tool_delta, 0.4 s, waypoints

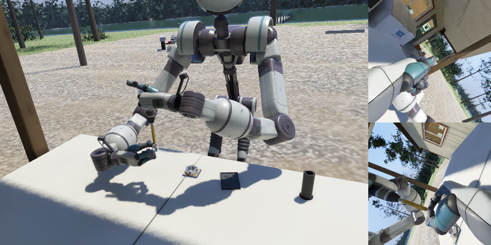R -156 497 941, 88 -21 43, 45 7 -89, 0, tips 24 50 133, 28 66 135, 9 54 86. L -184 285 1014, -35 -1 93, 93 -8 35, 0, tips 84 -118 98, 31 -44 79, 7 -45 76. Base. Camera 675, -3 39 92, 100 8 0

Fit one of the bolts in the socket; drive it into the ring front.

R500500500t500501499i500499499m500500500 L499502500500499500500t499499500i501495495m501496494 B500500500
